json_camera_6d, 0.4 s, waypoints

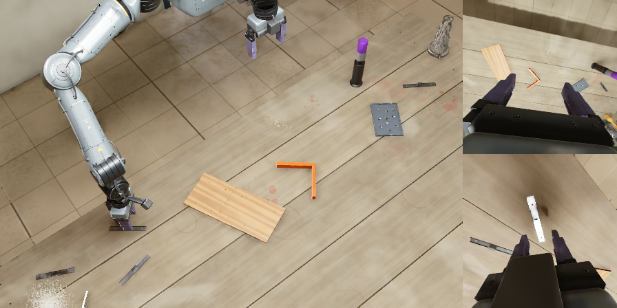R -324 208 1728, 6 58 82, 8 -82 57, 48. L 103 -319 1600, 7 58 81, 80 -51 30, 94. Base. Camera 1563, -7 -58 -81
{"right": {"position": [-0.324, 0.208, 1.728], "rotation": [-0.995, -0.029, 0.098, 0.080, -0.818, 0.570], "gripper": 0.048}, "left": {"position": [0.103, -0.319, 1.600], "rotation": [-0.591, -0.634, 0.499, 0.804, -0.515, 0.298], "gripper": 0.094}, "base": [0.000, 0.000, 0.000]}

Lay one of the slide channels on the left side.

{"right": {"position": [-0.323, 0.215, 1.739], "rotation": [-0.997, -0.002, 0.080, 0.048, -0.817, 0.574], "gripper": 0.048}, "left": {"position": [0.103, -0.319, 1.600], "rotation": [-0.591, -0.634, 0.499, 0.804, -0.515, 0.298], "gripper": 0.094}, "base": [0.000, 0.000, 0.000]}
